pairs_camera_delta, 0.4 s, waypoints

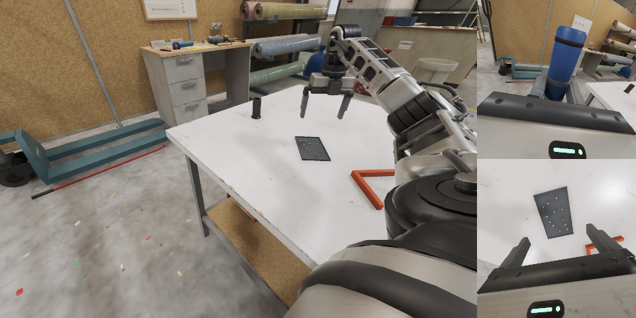R 270 -145 613, 0 79 62, 100 4 -5, 110. L -464 22 188, -34 -57 74, 94 -22 27, 34. Base. Head -40 38. Camera 399, 0 -79 -62

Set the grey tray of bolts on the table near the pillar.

R: position x=-3 y=+96 z=+75 | L: position x=+0 y=-1 z=+0 grip=-34 | base forward=+0 left=+0 turn_left=+0.0
